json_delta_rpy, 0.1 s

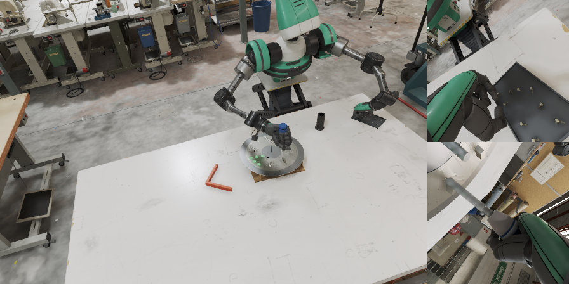R 722 -323 180, 99 -9 -8, 8 99 -14, 0, tips 36 64 103, 20 37 70, 6 35 70, -9 31 66, -21 30 63. L 513 219 13, 0 0 -100, 97 24 0, 3, tips 17 -34 106, 18 -60 108, 6 -43 74, -10 -40 66, -21 -39 59. Base. Camera 1561 -770 1064, -75 12 -66, 26 96 -13

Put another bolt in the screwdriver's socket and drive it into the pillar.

{"right": {"position": {"x": -0.6, "y": 0.0, "z": 0.0}}}
